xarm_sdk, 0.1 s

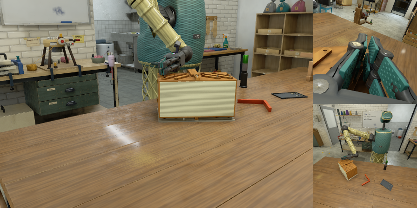R 641 -579 207, 49 -86 -14, -87 -48 -7, 6. Base. Camera 1552 -1230 387, -79 54 -29, 56 83 -1
arm.set_servo_cartesian([641.2, -578.7, 207.3, -154.6, -80.9, -86.0])
arm.set_gripper_position(48)
base.move(0.0, 0.0, 0.0)

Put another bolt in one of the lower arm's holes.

arm.set_servo_cartesian([641.1, -578.6, 207.3, -154.8, -80.8, -85.9])
arm.set_gripper_position(39)
base.move(0.1, 0.0, 0.0)
